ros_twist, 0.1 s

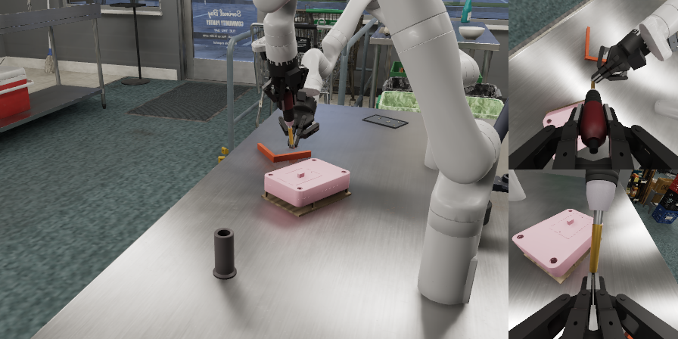R 478 -137 97, 2 83 -56, 100 3 8, 2. L 475 -36 245, 1 -46 -89, -68 -66 33, 29. Camera 152 1186 579, 29 -87 -39, -95 -32 0

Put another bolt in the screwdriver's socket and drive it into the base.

right_twist: {linear: {x: 0.000, y: 0.000, z: 0.000}, angular: {x: 0.03, y: 0.16, z: -0.06}}
right_gripper: {position: 0.000}
left_twist: {linear: {x: 0.003, y: 0.001, z: 0.001}, angular: {x: -0.03, y: 0.57, z: 1.12}}
left_gripper: {position: 0.000}
